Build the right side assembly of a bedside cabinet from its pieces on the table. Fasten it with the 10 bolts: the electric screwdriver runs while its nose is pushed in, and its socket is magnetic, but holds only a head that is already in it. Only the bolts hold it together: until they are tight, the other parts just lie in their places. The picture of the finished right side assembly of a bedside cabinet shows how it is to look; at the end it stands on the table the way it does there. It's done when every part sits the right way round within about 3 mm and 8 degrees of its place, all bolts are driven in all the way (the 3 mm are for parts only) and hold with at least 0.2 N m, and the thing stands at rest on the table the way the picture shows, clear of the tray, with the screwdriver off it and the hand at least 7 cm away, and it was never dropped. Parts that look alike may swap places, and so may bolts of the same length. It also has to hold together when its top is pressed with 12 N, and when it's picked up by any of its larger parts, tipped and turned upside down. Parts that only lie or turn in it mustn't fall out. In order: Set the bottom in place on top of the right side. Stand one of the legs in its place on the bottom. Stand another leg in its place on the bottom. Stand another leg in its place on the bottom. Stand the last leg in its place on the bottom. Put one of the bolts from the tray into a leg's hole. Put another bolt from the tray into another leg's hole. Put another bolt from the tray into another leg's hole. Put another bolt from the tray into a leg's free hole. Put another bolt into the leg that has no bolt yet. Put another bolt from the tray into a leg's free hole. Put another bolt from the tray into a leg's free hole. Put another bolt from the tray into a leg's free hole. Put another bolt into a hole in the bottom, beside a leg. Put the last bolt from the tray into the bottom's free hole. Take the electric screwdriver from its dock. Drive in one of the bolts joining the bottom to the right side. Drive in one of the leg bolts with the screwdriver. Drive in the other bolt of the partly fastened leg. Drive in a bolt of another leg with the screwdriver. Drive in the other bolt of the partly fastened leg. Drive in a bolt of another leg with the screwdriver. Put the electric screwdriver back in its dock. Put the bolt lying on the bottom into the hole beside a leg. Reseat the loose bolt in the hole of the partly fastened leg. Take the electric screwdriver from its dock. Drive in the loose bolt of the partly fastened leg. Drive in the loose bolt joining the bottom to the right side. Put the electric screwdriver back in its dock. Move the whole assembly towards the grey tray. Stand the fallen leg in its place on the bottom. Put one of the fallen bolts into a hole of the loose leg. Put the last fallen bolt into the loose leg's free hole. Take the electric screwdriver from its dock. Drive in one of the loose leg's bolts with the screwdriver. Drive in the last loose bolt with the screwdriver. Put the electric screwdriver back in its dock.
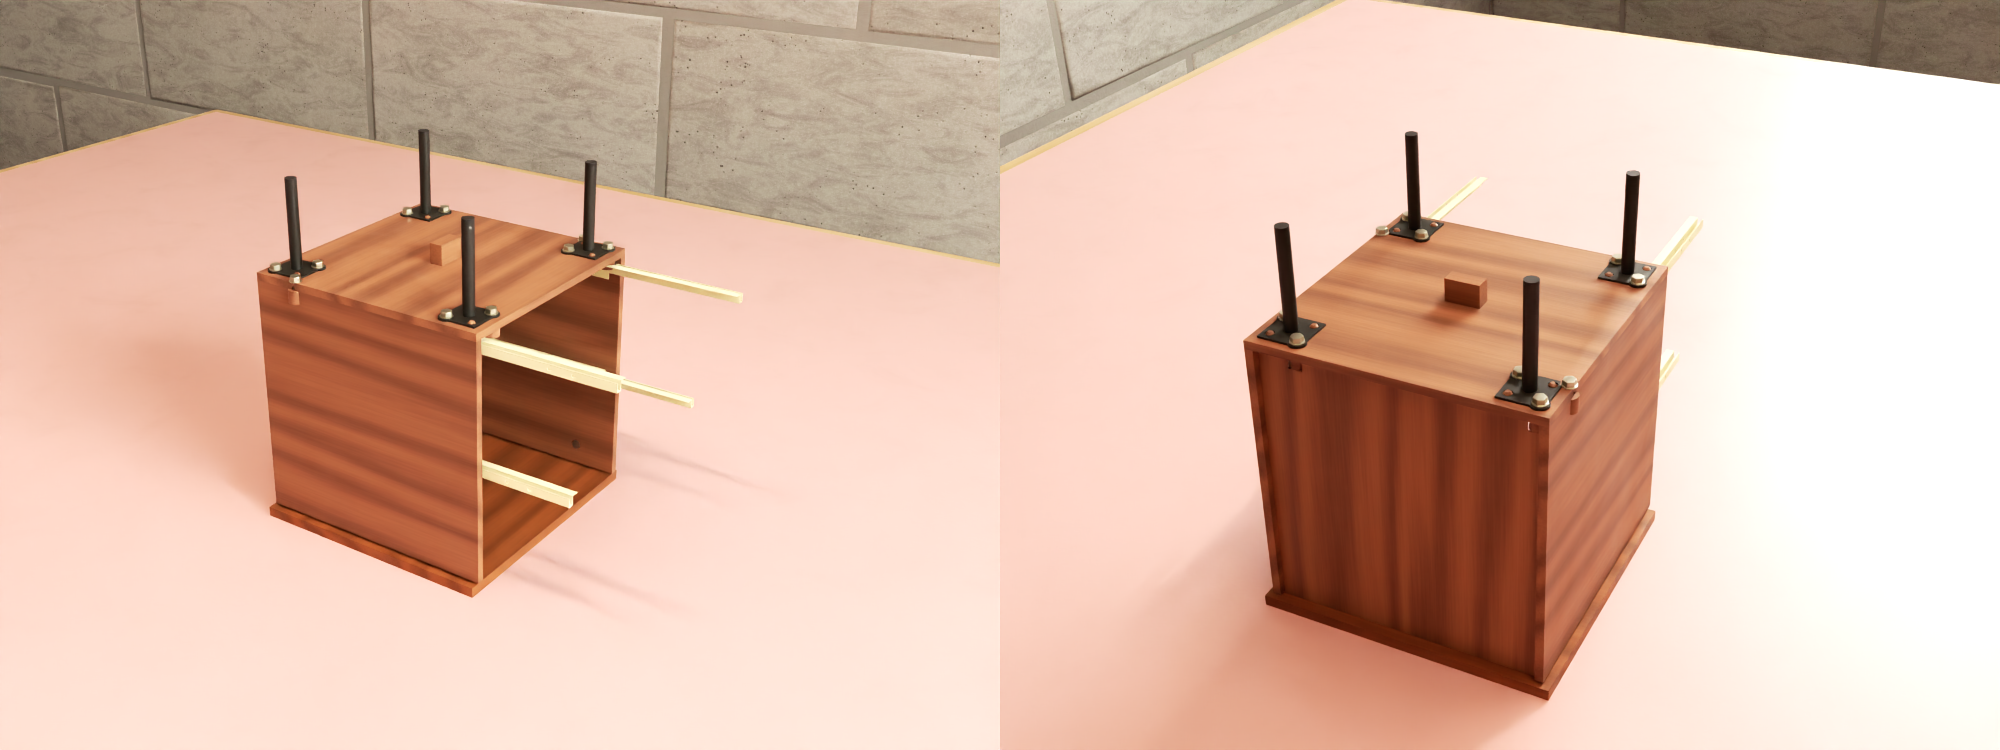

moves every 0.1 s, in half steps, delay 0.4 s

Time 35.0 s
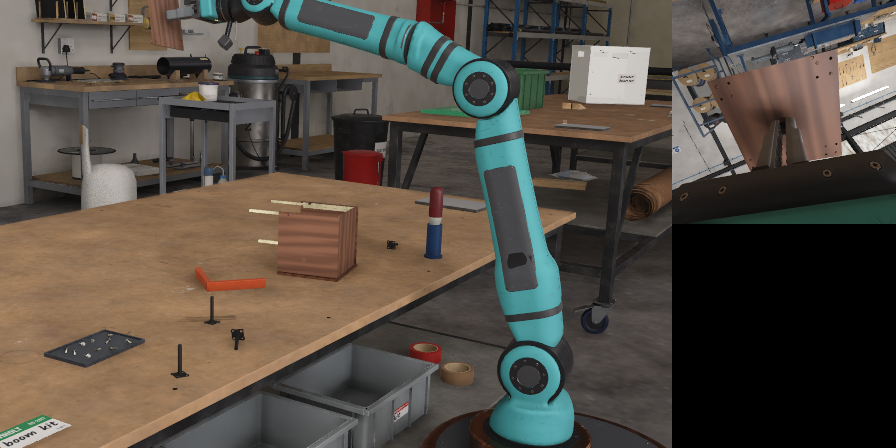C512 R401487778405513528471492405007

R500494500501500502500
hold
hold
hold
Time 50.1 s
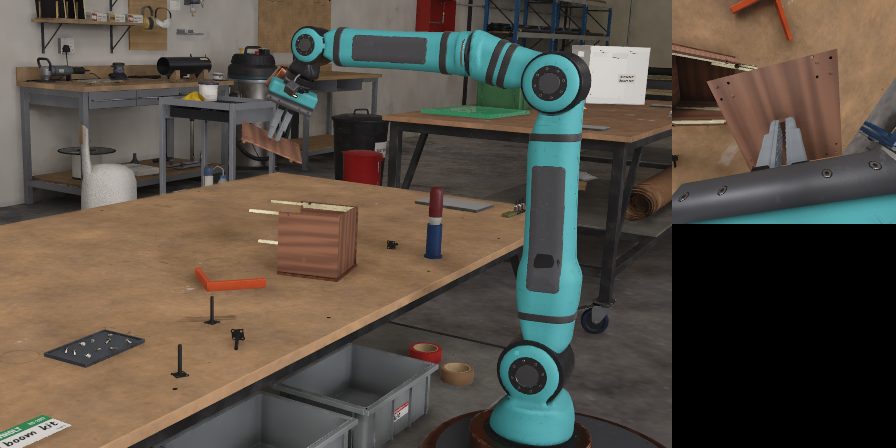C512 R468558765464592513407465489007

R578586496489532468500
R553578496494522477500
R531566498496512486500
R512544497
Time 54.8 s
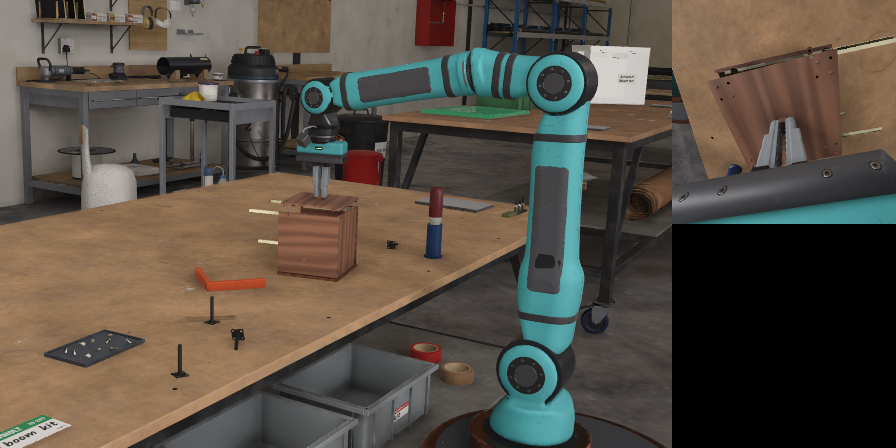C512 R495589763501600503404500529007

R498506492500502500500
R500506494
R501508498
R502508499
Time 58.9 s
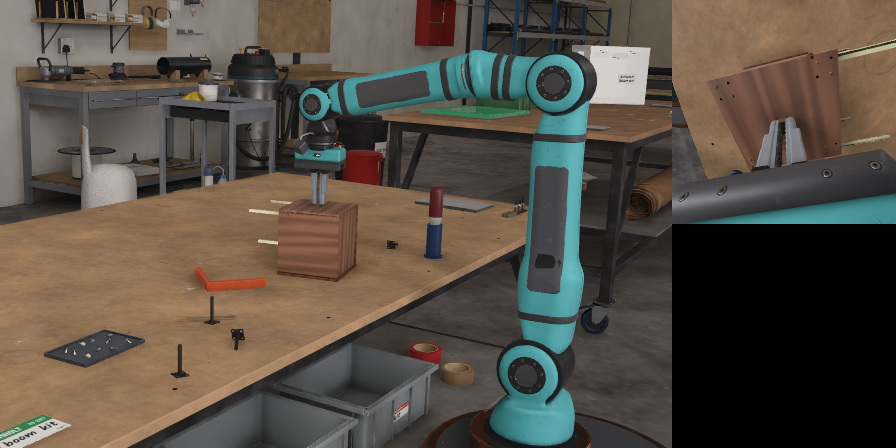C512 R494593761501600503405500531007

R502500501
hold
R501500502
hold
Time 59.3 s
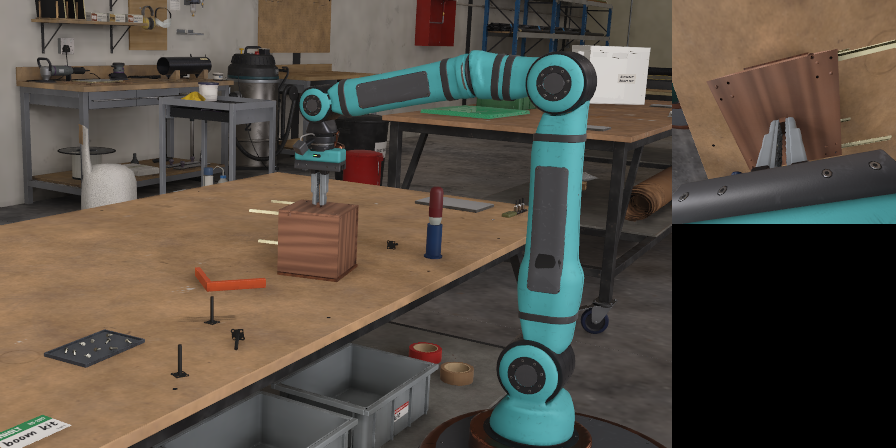C512 R494593761501600502405500532007

R500500500501502502500
R499502498
R501500498501500502500
R501500498
R501500496500496500500
hold
R501500498500498500500
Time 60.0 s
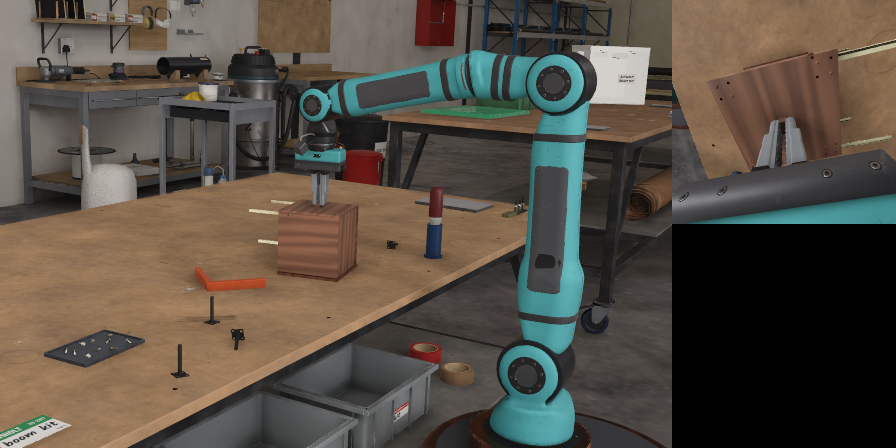C512 R494593761501600503405500532007

R502500499500500500500
hold
R502500501
hold
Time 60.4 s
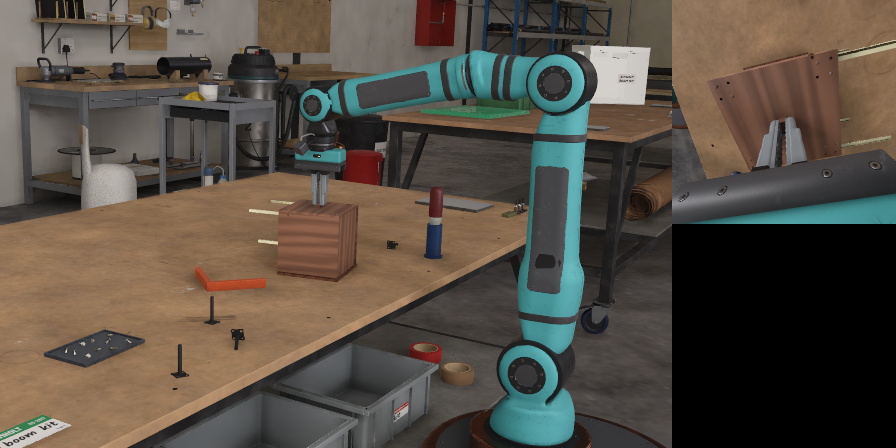C512 R494593761501600503405500531007

hold
hold
hold
hold
hold
hold
hold
hold
hold
hold
hold
hold
hold
hold
hold
hold
hold
hold
hold
hold
hold
hold
hold
R502502499
R502504499
R502506499
R502508499
R502498499
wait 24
R502498499500500500514
R502498499500500500513
hold
hold
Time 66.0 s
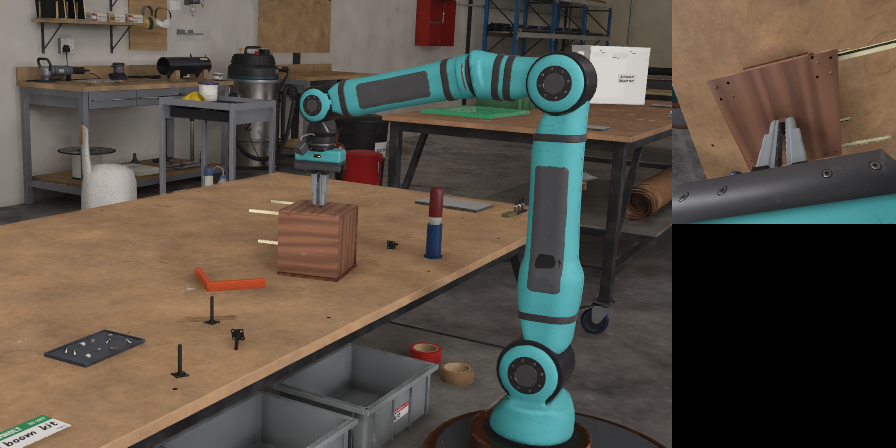C512 R494593761501600503405500531007

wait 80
R502496499
R504476505498494501500
R508456512495486504540
R519456530491466505540
R531472545486448508540
R541490559482434511534
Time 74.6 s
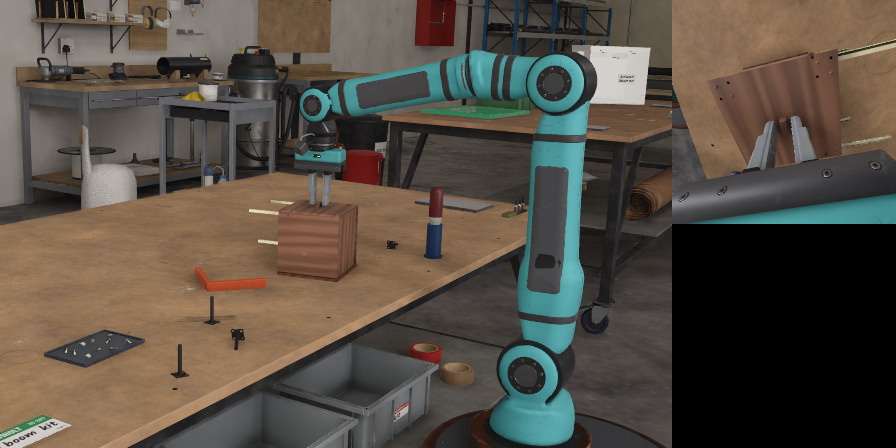C512 R494593761501600503405500531020

R544496565481428515500
R544496565484428519500
R544496563485428521500
R545498560487428522500
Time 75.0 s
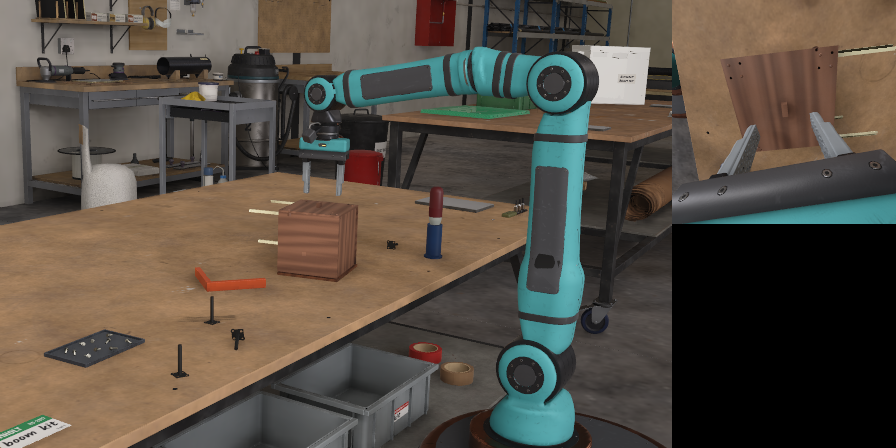C512 R496588765499600498401499515075

R547502560487428522500
R547508558488430524500
R544512556489430528500
R540516555489432530500
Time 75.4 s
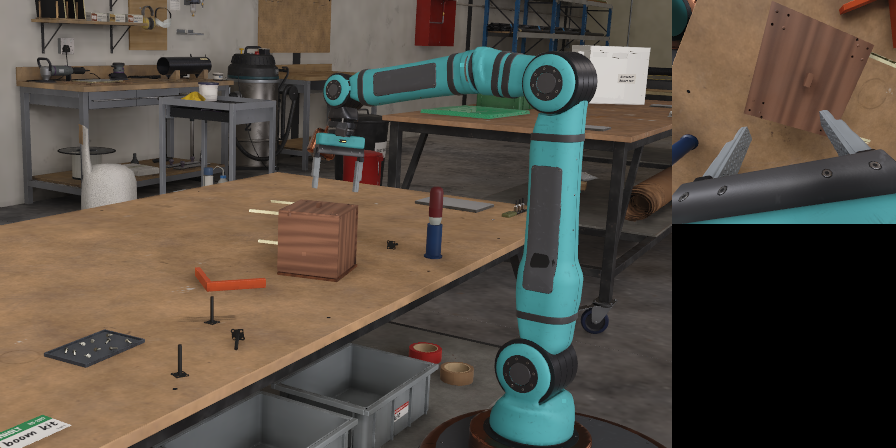C512 R504587777492599486404489473090

R535520553492432531500
R533526551492432533500
R532532549493432535500
R532538547494434539500
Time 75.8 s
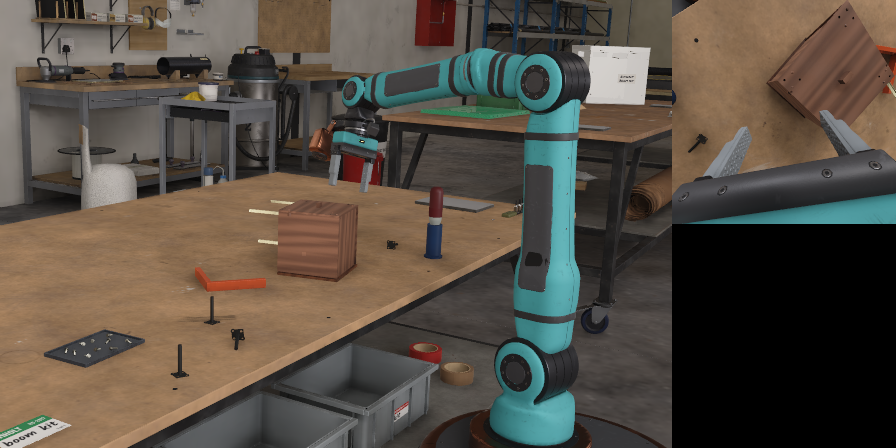C512 R512588787487596474427473438090

R530542544495436541500
R532548541495438543500
R534550541495438543500
R534552542498440544500
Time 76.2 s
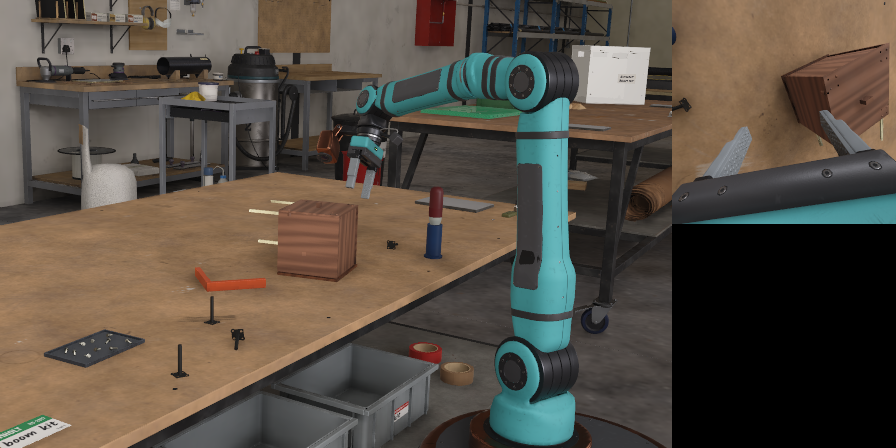C512 R518593796481591463464459416090

R532552543498440546500
R530552544499442550500
R530552542500444552500
R530550542502446553500
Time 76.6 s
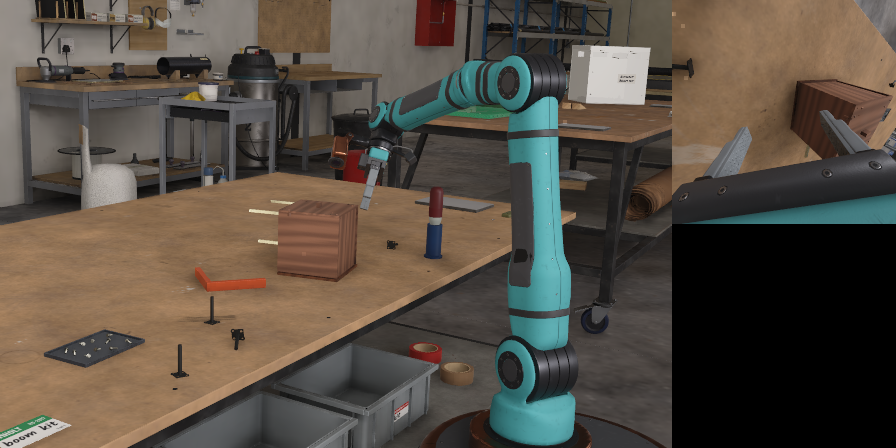C512 R523601804476584452509453412090

R530550542502448553500
R529550544503450555500
R529550544502452553500
R526542536502460547500
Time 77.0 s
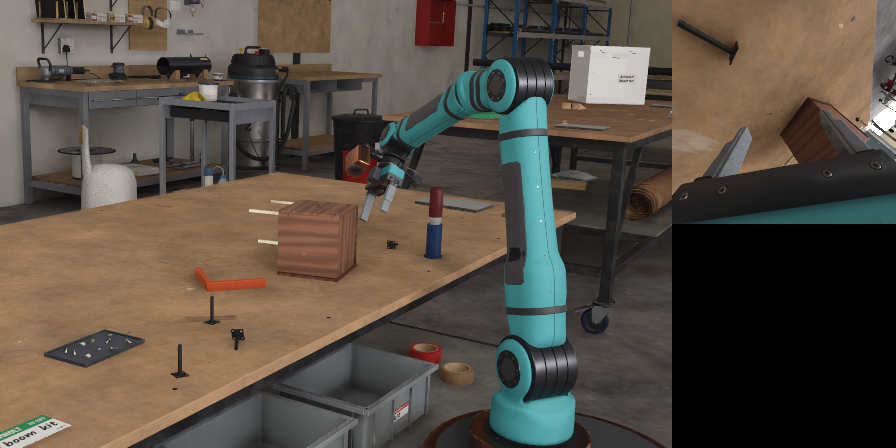C512 R529611812471576442552462424090

R522532527503470534500
R514518515501484520500
R508506506501492510500
R502500499
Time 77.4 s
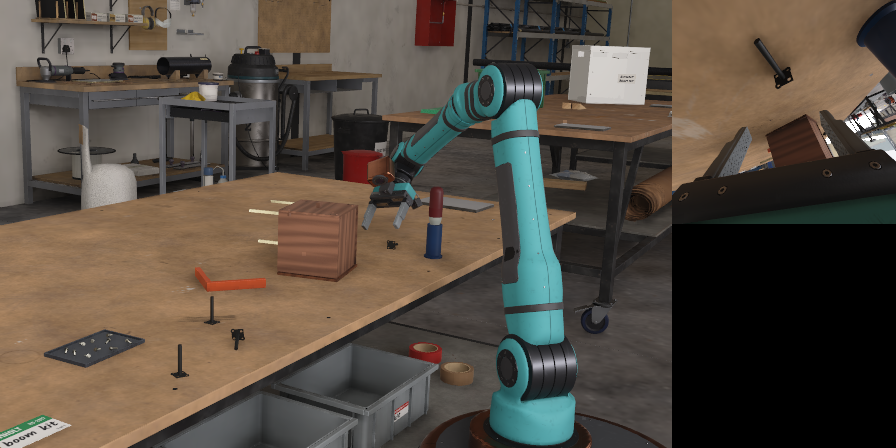C512 R534620820466567434581485444090

hold
hold
hold
hold
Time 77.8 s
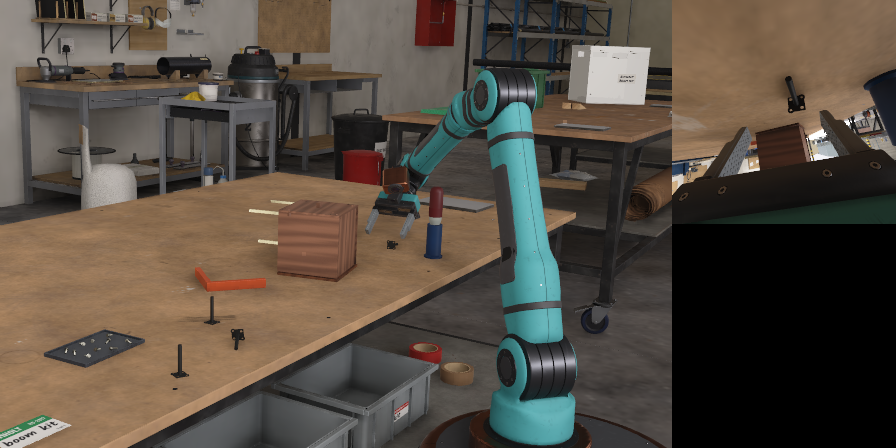C512 R537624824465562429590500456090

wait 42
R504498499502500499460
R517506510502496499460
R533514522502492499460
R543520528500490500473
R540518524500492500500
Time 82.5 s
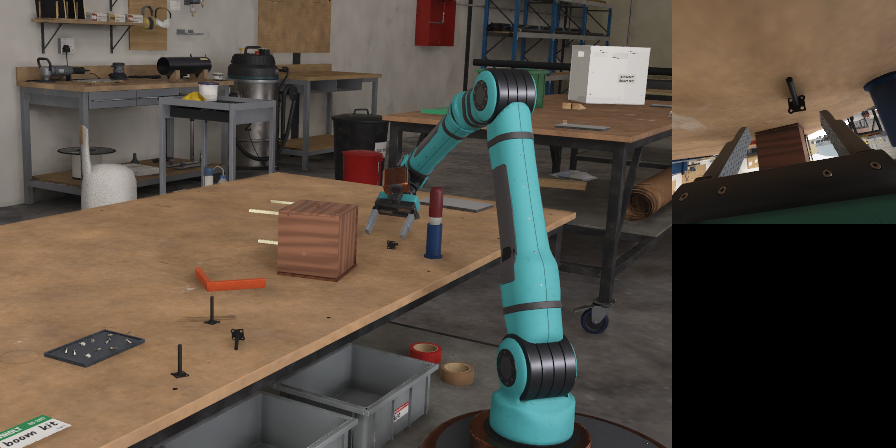C512 R537624824465562429590500456090

R528516513
R513516503
R503514497
R501510496
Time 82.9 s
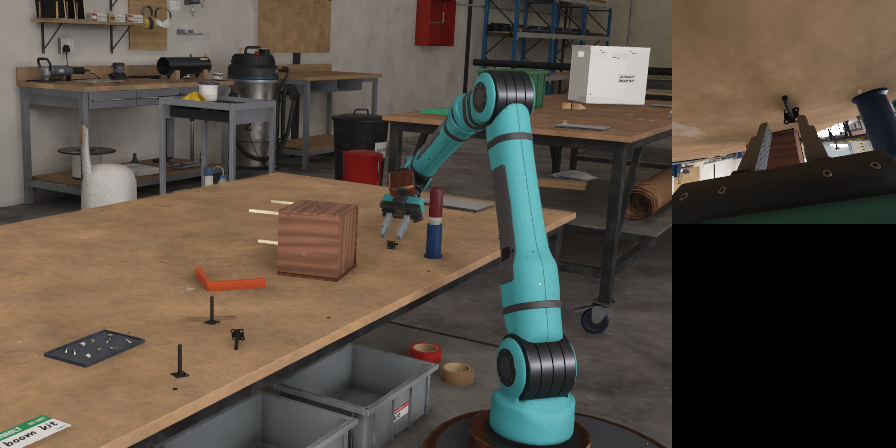C512 R542627827468562428592500460036

R501506498
R501506498
hold
hold
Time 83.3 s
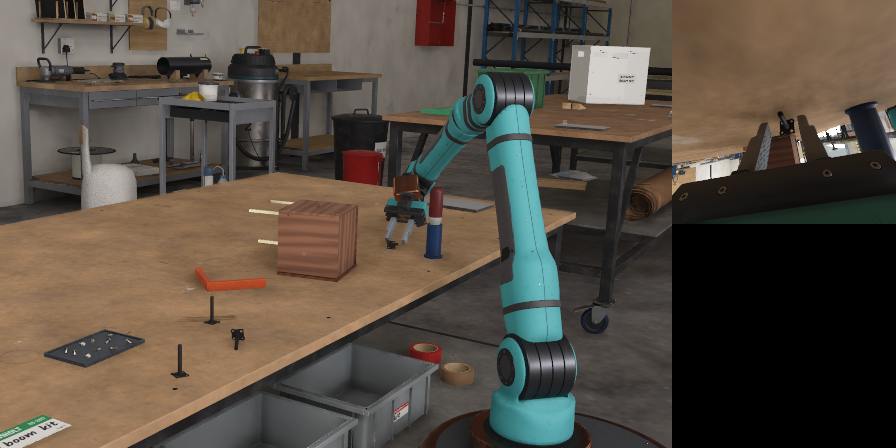C512 R545630828469562428592500461036

hold
hold
hold
hold
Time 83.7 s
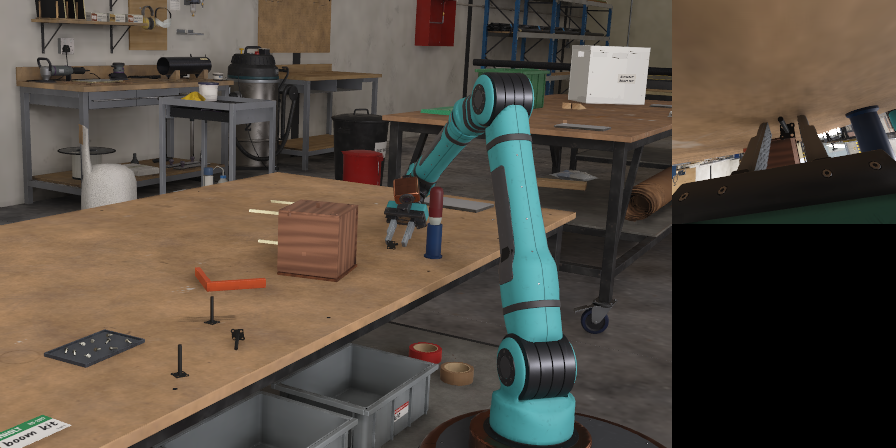C512 R545632828469562428592500461036

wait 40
R499498498500498500464
hold
hold
R501496498
hold
hold
hold
hold
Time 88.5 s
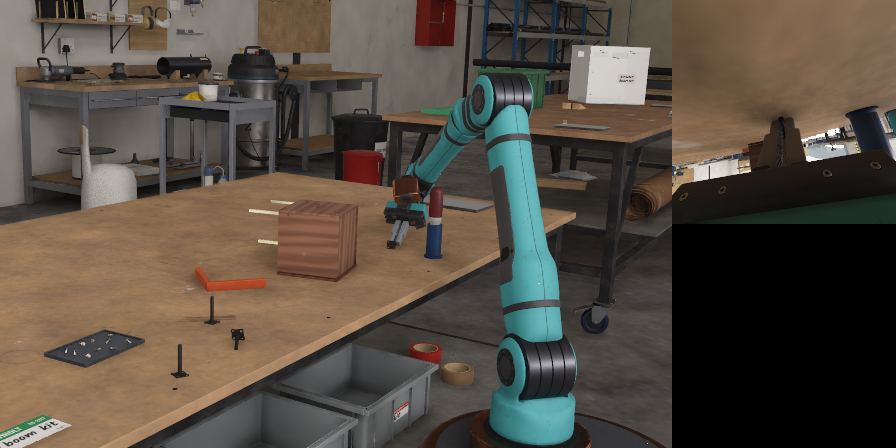C512 R545632828470562428592500462006

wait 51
R499480498508500498500
R499456496517500493500
R492426486530500490500
R484410471540500487500
R476406449546500487500
R471410431548498487500
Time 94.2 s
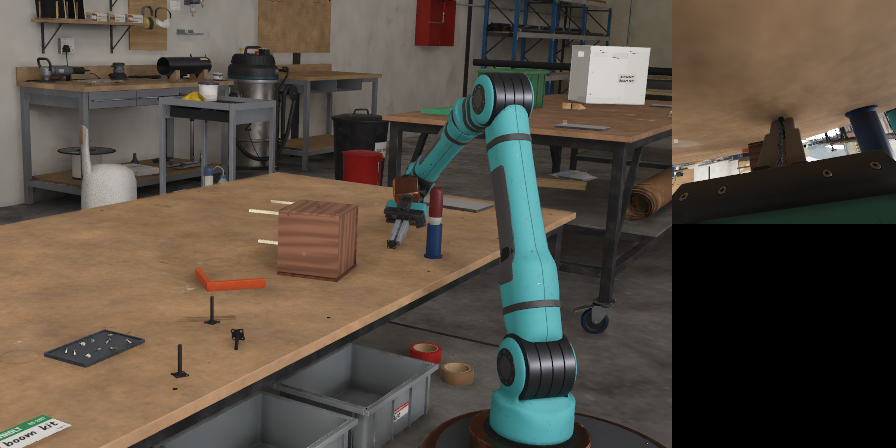C512 R545630829470563429592500462006

R470414419549498489500
R469414417548498487500
R469416417548498487500
R463416419548496487500
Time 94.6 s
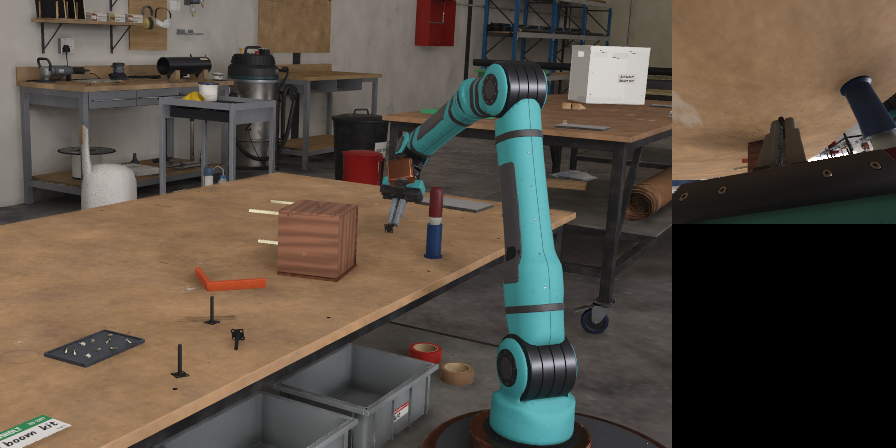C512 R542616823476580445593502462006

R461420417548496487500
R459420416548496487500
R459422412548496487500
R460426405548496487500
